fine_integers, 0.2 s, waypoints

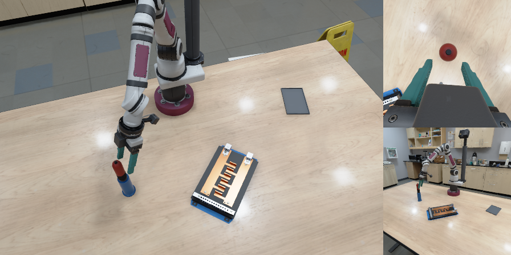R 350 -239 175, 12 -32 -94, -94 -34 0, 55. Camera 839 -153 972, -57 15 -81, 29 96 -2
34969,-23864,17488,23889,-16720,4164,5520

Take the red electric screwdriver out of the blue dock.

35584,-25493,15586,23872,-16700,4210,5520
